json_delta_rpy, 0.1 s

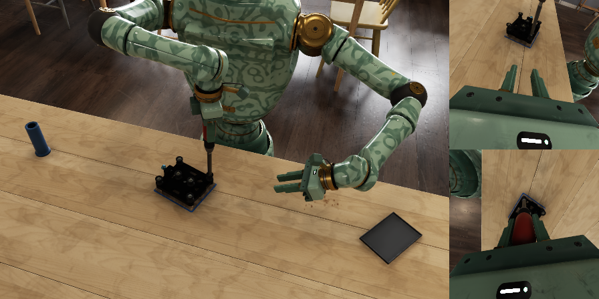R 450 38 221, 0 0 -100, 86 50 0, 34. L 464 247 106, 0 -86 -50, -100 0 0, 30. Base. Camera 1168 294 917, -68 -20 -71, -30 95 2

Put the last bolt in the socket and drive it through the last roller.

{"right": {"grip": 0.00}}
